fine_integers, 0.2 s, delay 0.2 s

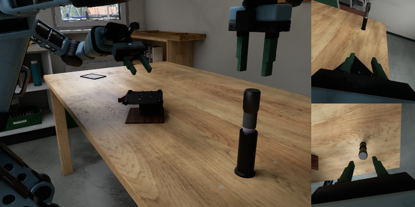R 493 -575 252, 1 0 -100, 0 -100 0, 54. L 441 -147 188, 7 -82 -57, -100 -9 0, 50. Base. Camera 52 -949 356, 46 83 -31, 87 -49 -2
49261,-57537,25239,-31401,-35,-207,5357,44103,-14675,18757,17182,-15722,9014,5023,0,0,0

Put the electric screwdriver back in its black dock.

done
